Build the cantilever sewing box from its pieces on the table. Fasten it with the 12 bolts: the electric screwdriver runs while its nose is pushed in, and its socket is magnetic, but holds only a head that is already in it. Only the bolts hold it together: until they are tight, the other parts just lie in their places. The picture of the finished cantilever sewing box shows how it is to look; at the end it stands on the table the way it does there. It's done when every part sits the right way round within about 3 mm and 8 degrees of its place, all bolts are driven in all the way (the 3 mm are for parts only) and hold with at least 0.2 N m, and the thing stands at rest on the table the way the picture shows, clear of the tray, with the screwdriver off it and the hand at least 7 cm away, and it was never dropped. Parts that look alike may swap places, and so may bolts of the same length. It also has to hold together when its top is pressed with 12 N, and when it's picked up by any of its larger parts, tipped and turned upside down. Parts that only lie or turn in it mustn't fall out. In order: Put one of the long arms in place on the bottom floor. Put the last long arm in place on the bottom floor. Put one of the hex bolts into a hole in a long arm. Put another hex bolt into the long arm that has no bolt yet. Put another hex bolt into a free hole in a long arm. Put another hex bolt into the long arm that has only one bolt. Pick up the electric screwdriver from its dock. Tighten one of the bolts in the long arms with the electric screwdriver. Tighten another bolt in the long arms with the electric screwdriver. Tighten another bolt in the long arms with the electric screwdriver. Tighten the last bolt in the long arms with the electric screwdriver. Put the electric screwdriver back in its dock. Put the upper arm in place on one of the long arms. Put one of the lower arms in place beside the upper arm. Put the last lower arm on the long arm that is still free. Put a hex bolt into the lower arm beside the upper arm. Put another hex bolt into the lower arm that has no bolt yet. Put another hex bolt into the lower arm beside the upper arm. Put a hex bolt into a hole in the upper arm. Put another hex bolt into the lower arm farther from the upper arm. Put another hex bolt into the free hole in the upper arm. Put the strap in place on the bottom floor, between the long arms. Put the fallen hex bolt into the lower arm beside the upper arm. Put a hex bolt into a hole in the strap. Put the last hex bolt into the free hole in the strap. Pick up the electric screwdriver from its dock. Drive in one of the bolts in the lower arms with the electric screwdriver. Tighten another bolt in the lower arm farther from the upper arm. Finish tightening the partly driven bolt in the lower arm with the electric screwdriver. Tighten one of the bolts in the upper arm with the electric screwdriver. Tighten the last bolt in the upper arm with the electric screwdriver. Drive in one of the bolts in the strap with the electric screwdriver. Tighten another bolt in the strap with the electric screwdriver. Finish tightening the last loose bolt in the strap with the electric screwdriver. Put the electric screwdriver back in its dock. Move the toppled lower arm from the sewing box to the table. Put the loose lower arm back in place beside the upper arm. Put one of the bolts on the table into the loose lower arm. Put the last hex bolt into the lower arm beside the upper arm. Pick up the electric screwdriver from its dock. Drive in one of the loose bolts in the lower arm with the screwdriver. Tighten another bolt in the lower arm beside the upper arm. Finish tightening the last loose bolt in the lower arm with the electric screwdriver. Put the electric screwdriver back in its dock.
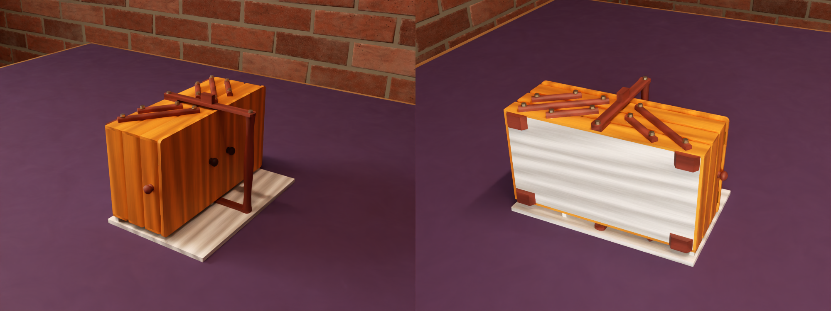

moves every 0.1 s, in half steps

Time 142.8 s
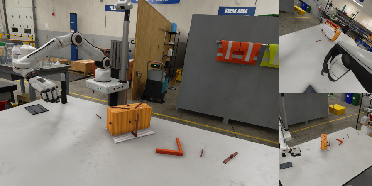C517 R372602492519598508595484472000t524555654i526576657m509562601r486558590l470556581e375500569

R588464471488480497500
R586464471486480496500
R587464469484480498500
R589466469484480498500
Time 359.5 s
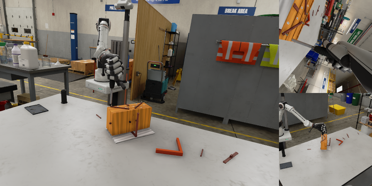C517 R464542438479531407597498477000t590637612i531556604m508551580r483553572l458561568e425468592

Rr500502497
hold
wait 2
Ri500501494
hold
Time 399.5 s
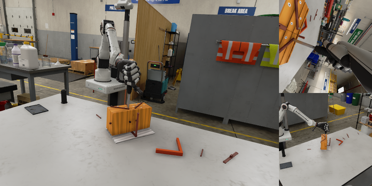C517 R487548440480533408597496477000t591637613i531553600m507551578r483553568l458561568e433472588

R498508501
hold
R498508501
hold
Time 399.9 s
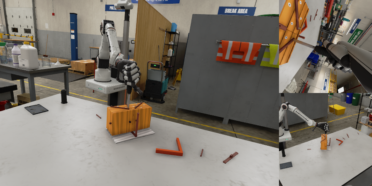C517 R487548440480533408597496477000t591637613i531553600m507551578r483553568l458561568e433472588

R500508500
hold
Ri500501495
R497508503
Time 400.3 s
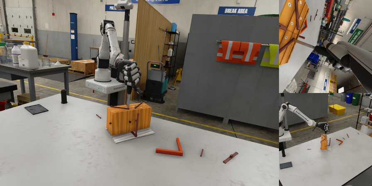C517 R487548440480533408597497477000t591636613i531553600m507551578r483553568l458561568e434472588

hold
hold
Ri500501495r500502497
Ri500501495
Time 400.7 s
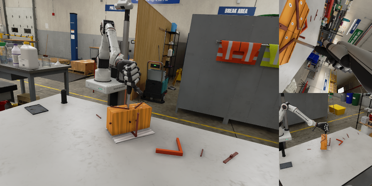C517 R487549440480533408597497478000t591636613i531552599m507551578r483553569l458561568e433472588

hold
Ri501501495
Ri501501495
hold
Ri500501495
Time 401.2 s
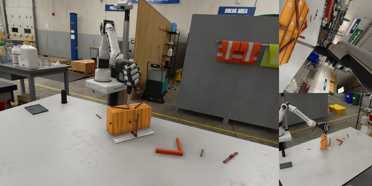C517 R487549440480533408597496477000t591636613i531552598m507551578r483553568l458561568e433472588

hold
hold
Ri500501495
R498506501
R497500503
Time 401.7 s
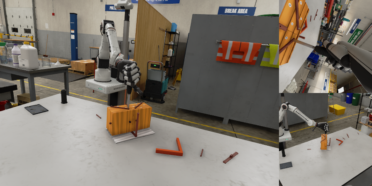C517 R487549440480533408597496477000t591636613i531551597m507551578r483553568l458561568e433472588

R496492507i501501495
R496494507
hold
Ri500501495
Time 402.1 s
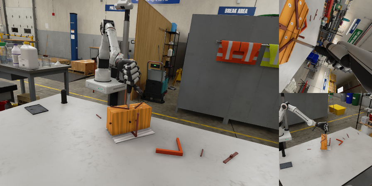C517 R486547441480532407597496477000t591636613i531551596m507551578r483553568l458561568e433471589

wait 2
Ri500501496
R498498501i500501496
hold
Ri500500496
hold
Ri500500496
Ri500500496
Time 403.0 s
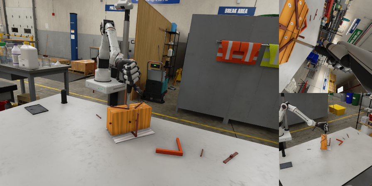C517 R486547441480532407597496477000t591636613i531550591m507551578r483553568l458561568e433471589

hold
R498496501i501500496
R498482501
R496466501
R498466501
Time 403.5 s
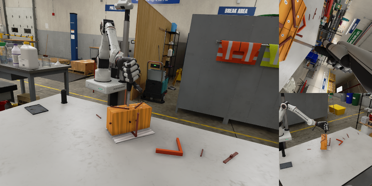C517 R486543441480531407597496477000t591636613i531549590m507551578r483553568l458561568e433470590

Ri500501497
R499498502
hold
hold
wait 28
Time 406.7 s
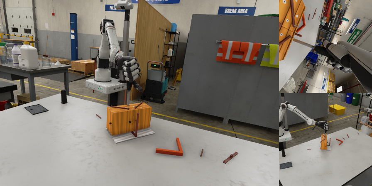C517 R486543441479531407597496477000t591636613i531550590m507551578r483553568l458561568e432470591

R503492505
R512484509
R523480516502500501500
R534486521
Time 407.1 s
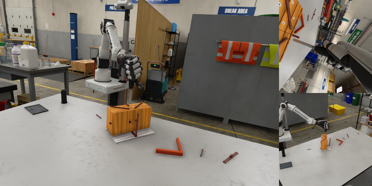C517 R489541443479531407597497477000t591636613i531550590m507551578r483553568l458561568e433469592

R536498522
R534506521
R526506519
R519504515
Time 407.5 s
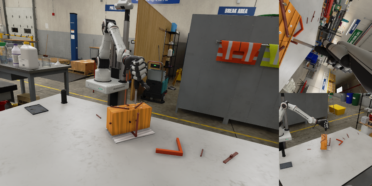C517 R496542446479531407597497477000t591636613i531550590m507551578r483553568l458561568e435469593

R510502511
hold
R501498502
hold
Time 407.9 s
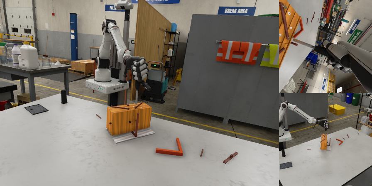C517 R497543447479531407597497477000t591636613i531550590m507551578r483553568l458561568e436469593

hold
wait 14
R497498503
R497502503
R499504504
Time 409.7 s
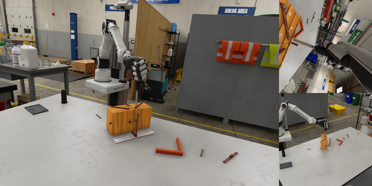C517 R497543447479531407597497477000t591636613i531550590m507551578r483553568l458561568e436469593

R499506504
R497504503
R497504503
hold
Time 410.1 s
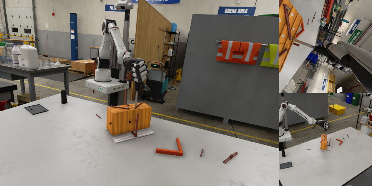C517 R497545447479531407597497477000t591636613i531550590m507551578r483553568l458561568e436470593

R499500504
hold
R499498502
R499498502
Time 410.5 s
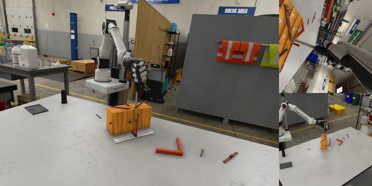C517 R497545447479531407597497477000t591636613i531550590m507551578r483553568l458561568e436470593

hold
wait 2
R499500502
hold
hold
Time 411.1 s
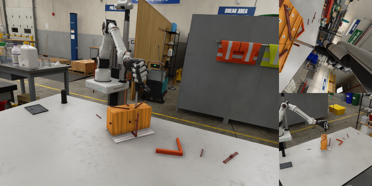C517 R497545447479531407597497477000t591636613i531550590m507551578r483553568l458561568e436470593

hold
hold
hold
R497498503
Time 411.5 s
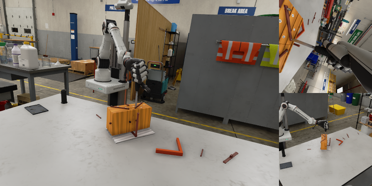C517 R497546447479532407597497477000t591636613i531550590m507551578r483553568l458561568e436470593

hold
hold
hold
R498496501
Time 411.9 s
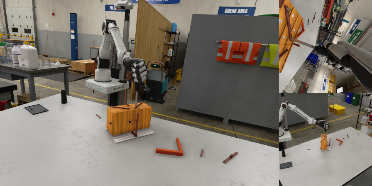C517 R497546447479532407597497477000t591636613i531550590m507551578r483553568l458561568e436470593

hold
hold
R498496501
hold
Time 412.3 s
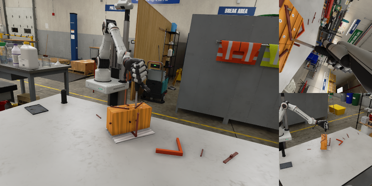C517 R497546447479531407597497477000t591636613i531550590m507551578r483553568l458561568e436470593

hold
hold
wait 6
R497498503
R498500501
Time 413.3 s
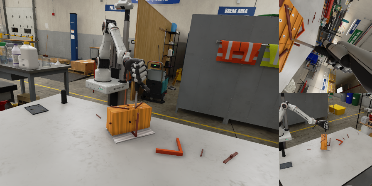C517 R497545447479531407597497477000t591636613i531550590m507551578r483553568l458561568e436470593

R498506499
R499512498
R498510499
hold
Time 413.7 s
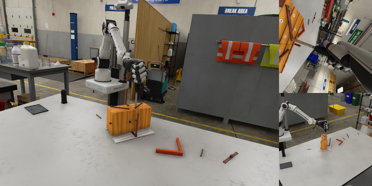C517 R497547447479532408597496477000t591636613i531550589m507551578r483553568l458561568e436470592

hold
hold
hold
hold
